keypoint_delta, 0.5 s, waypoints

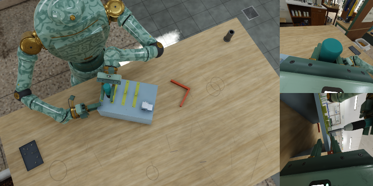R -229 1255 347, 96 0 28, 0 -100 0, 30. L -163 1081 335, -13 34 -93, -99 0 14, 33. Base. Camera 1384, 0 95 32, 100 0 0

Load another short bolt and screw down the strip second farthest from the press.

R494500499500500499501500499 L499500500511501499492501501 B500500500
